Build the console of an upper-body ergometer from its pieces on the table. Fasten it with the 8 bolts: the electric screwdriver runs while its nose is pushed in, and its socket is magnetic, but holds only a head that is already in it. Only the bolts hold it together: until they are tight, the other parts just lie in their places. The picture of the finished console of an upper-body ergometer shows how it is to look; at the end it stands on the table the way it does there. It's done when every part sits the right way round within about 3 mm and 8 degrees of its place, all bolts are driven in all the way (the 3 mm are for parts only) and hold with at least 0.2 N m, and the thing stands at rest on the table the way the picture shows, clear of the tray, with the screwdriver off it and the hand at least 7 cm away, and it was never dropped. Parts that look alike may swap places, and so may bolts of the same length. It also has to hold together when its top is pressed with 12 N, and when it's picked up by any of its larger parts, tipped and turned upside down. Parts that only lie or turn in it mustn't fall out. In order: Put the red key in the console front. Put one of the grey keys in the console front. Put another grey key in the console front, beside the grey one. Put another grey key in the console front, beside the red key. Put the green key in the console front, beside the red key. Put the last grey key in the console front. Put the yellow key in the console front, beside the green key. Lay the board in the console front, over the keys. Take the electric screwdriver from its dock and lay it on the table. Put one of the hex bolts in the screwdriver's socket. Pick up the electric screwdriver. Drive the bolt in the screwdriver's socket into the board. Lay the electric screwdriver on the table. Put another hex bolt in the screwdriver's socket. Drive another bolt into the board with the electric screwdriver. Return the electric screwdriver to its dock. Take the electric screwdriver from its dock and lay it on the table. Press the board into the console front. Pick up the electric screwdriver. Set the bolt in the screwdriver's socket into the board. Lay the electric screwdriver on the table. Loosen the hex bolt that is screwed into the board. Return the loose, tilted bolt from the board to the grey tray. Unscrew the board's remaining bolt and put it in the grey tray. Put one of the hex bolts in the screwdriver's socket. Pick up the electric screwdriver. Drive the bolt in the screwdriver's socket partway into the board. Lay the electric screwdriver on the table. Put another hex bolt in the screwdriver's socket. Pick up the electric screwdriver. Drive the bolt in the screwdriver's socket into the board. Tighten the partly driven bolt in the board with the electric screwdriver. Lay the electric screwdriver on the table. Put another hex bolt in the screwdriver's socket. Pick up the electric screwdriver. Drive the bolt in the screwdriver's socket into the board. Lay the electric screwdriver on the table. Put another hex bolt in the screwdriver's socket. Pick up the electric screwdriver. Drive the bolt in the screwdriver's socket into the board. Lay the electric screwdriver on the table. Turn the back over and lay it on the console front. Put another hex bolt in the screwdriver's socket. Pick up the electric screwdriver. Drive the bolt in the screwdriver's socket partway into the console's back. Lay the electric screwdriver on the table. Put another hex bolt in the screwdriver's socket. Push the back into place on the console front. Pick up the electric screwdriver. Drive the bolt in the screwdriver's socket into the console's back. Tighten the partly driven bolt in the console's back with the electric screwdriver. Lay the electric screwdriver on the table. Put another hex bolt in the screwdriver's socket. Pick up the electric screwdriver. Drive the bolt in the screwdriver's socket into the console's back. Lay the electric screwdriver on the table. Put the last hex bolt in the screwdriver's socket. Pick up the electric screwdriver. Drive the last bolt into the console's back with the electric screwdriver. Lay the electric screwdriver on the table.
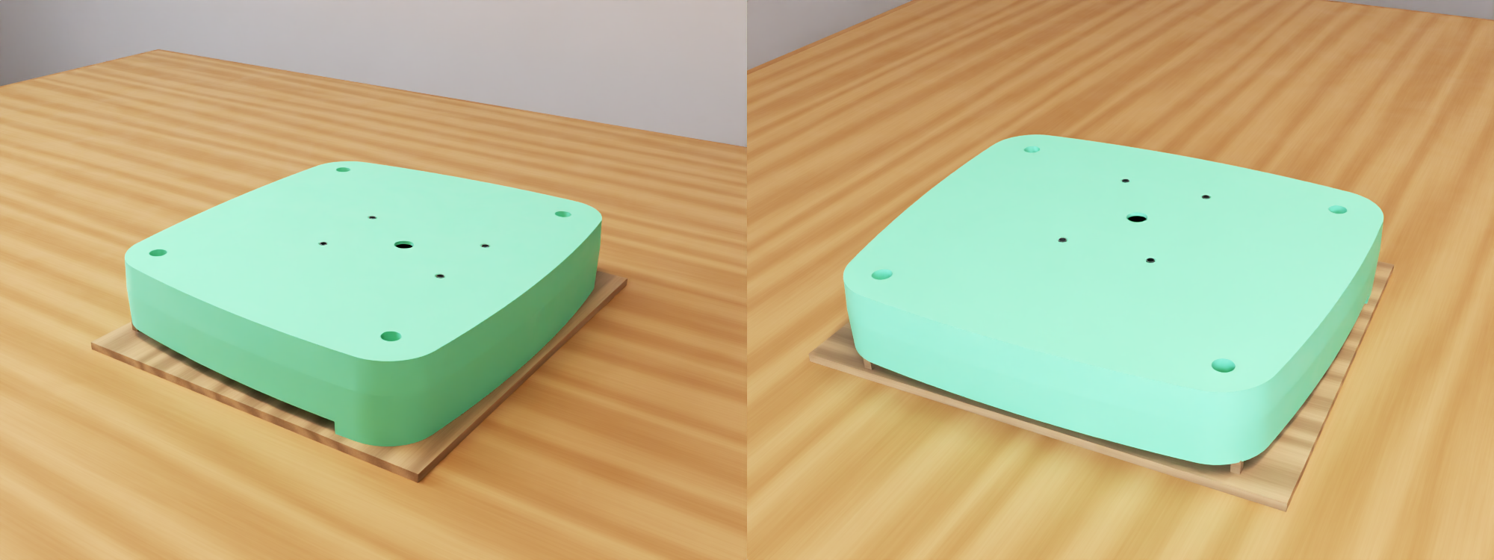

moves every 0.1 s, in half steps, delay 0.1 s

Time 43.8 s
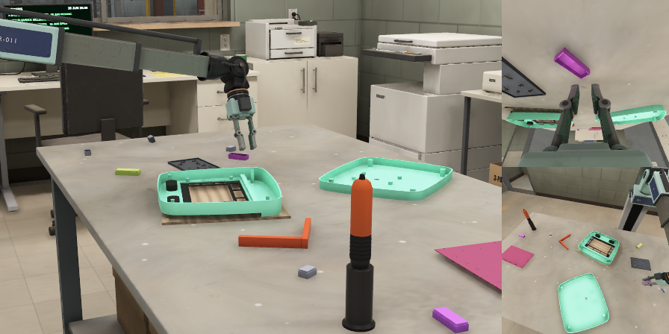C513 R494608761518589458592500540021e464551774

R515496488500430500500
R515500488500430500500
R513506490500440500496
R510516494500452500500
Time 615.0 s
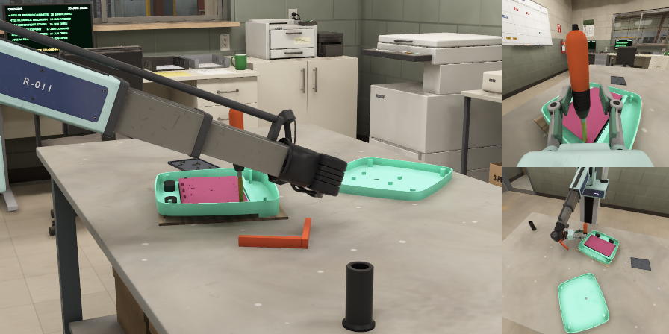C513 R491579627431491572572494569048e511576579

hold
hold
hold
hold
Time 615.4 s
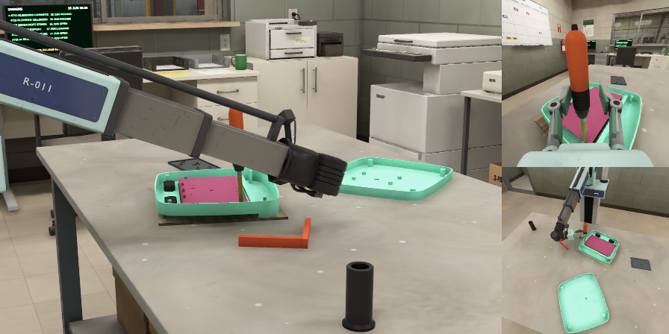C513 R491579627431491572572494569048e511576579

R500500500
hold
hold
hold
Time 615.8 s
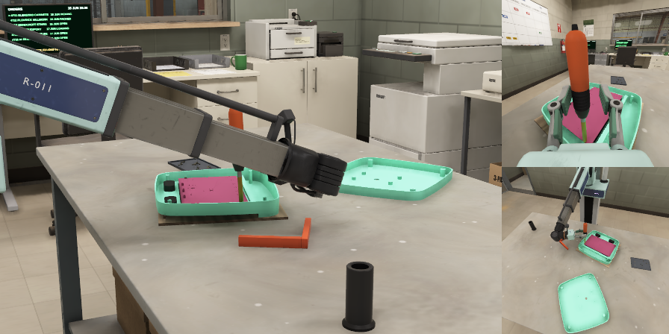C513 R491579627431491572572494569048e511575579

hold
hold
hold
hold
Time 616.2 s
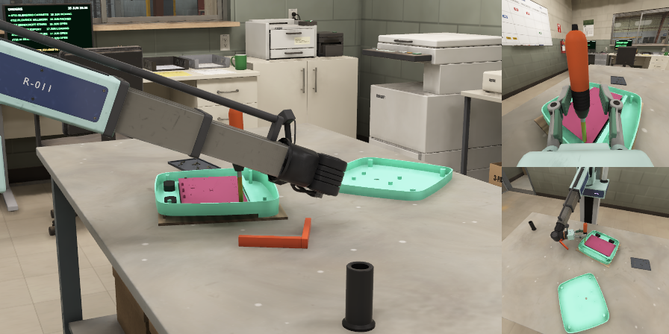C513 R491579627431491572572494569048e511575579

hold
hold
hold
hold
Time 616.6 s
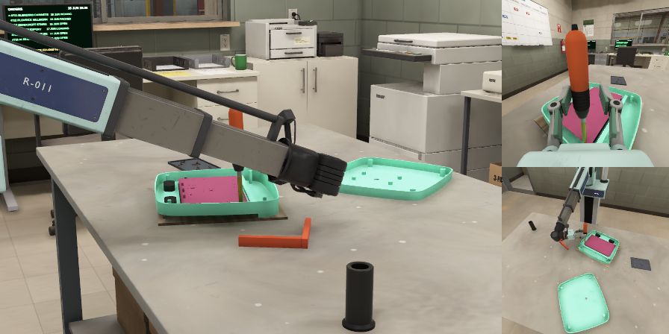C513 R491579627431491572572494569048e511575579

hold
hold
hold
hold
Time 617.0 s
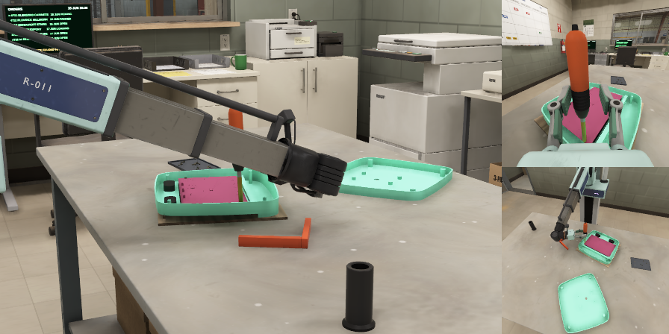C513 R491579627431491572572494569048e511575579

hold
hold
hold
hold
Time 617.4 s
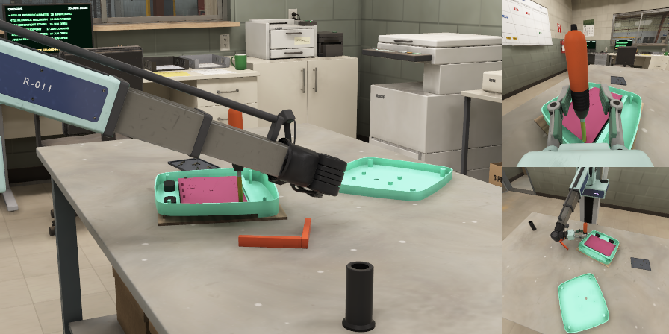C513 R491579627431491572572494569048e511575579

hold
hold
hold
hold
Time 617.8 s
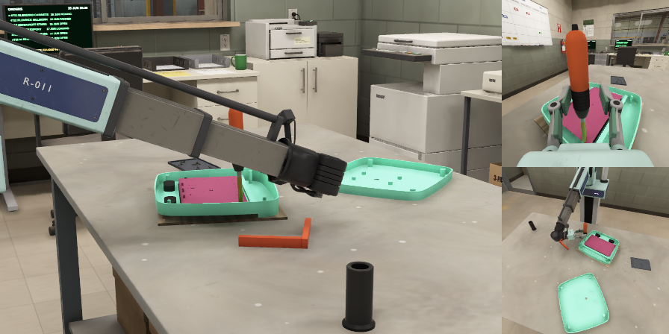C513 R491579627431491572572494569048e511575579

hold
hold
hold
hold
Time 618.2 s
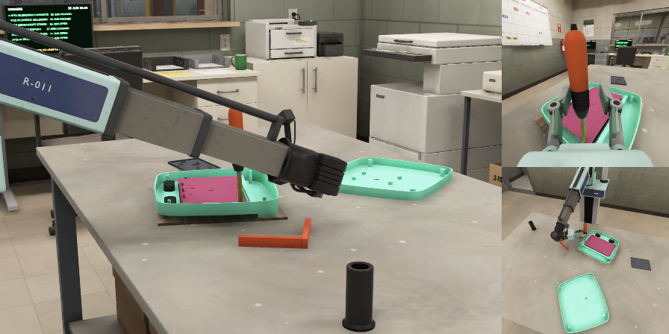C513 R491579627431491572572494569048e511575579

hold
hold
hold
hold
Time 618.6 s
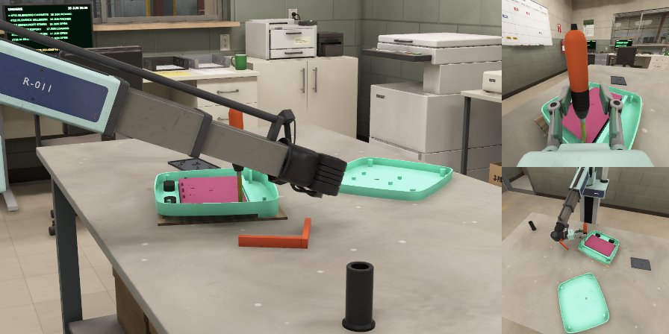C513 R491579627431491572572494569048e511575579

hold
hold
hold
hold
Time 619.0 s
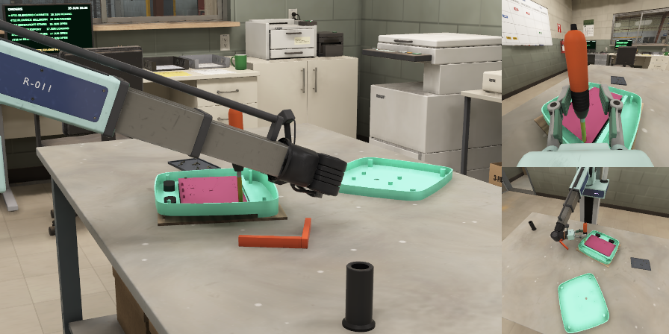C513 R491579627431491572572494569048e511575579

R502500499500502500513
R505500492502508499500
R511500483502518499520
R513500467500528500500
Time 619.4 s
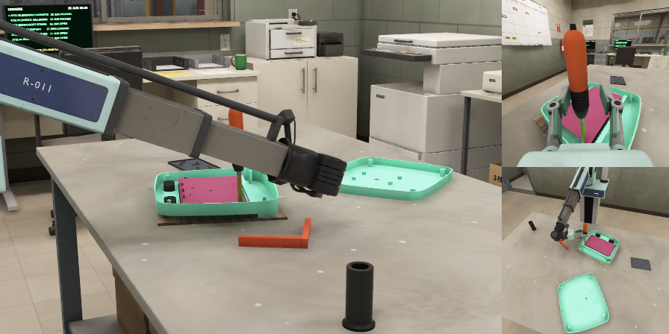C513 R491579626432491573573494568060e511575578

R517500450500534500500
R522498431500538500500
R524496420500538500500
R522494425500532500500
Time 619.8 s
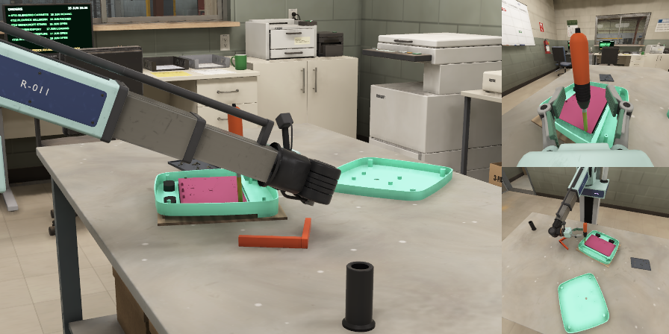C513 R494579619446490584584494553068e505575566

R518492441500526500500
R511480468494516500500
R502462489488508503500
R497432503477504502500
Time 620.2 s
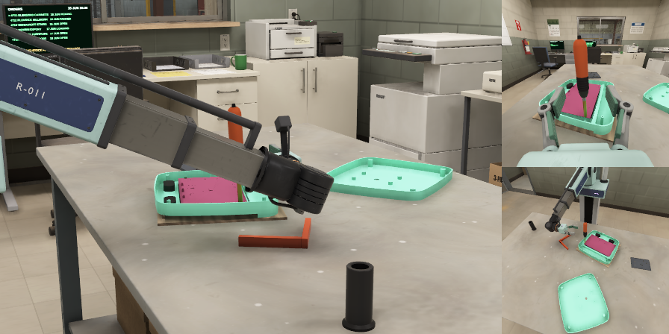C513 R498577609461491592592494538068e500573552

R493408509469504503500
R492388514463506504500
R489382517459506505500
R490384519457508506500
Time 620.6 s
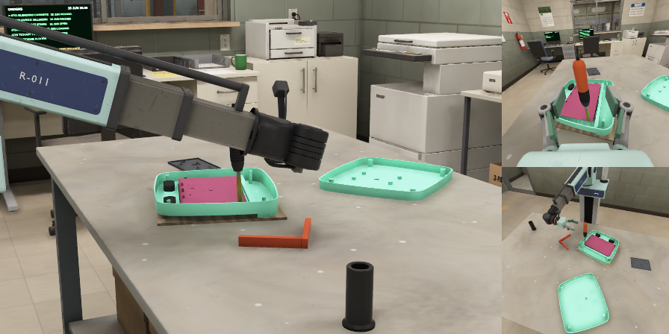C513 R497563610464506593593502536068e497554552

R489394521455508507500
R490408519455512505500
R489426517452514504500
R491446516449518503500
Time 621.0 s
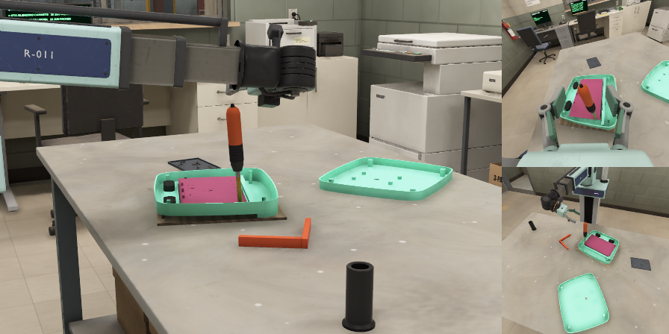C513 R495545614467530590594514530068e492526557

R489462517446522504504
R490480519443524503500
R490492519441526502500
R492500518438528501496
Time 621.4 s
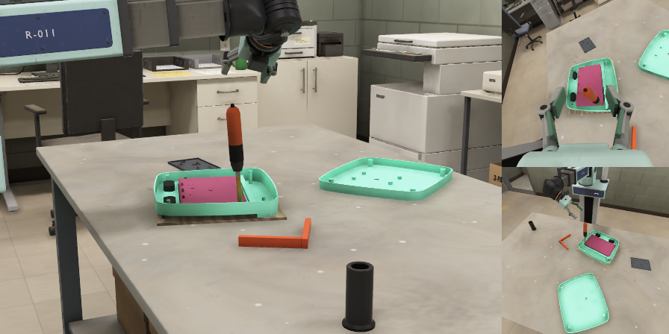C513 R493538617476557579596524513073e486507564

R490504519438528501500
R489508521439530498500
R489512521441532497500
R487516522442534495500
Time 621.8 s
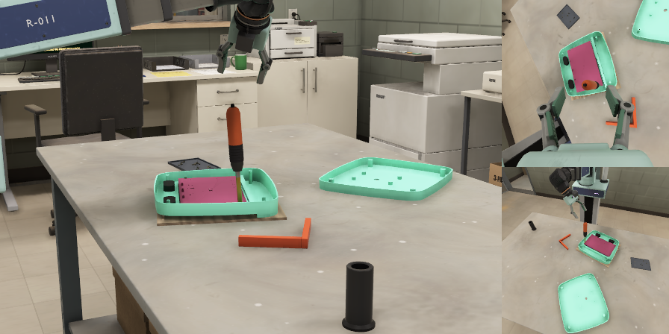C513 R492540620485580559596525491069e479496578

R487518522443534492500
R485520523444534490500
R486520520448532488500
R489518515459526488500
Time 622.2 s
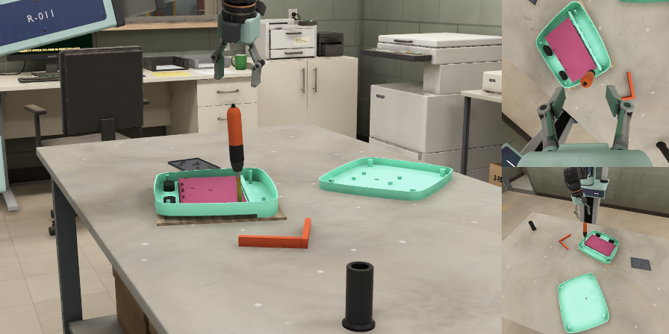C513 R490544624498597526592512462069e472492596

R492514512471518492500
R497508508483510496500
hold
hold
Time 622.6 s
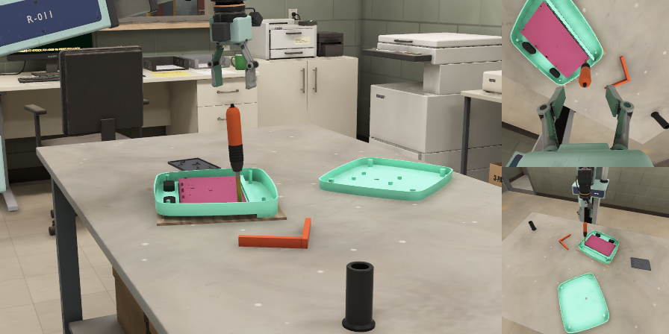C513 R489547625505600506587498450069e468493607

hold
hold
hold
hold
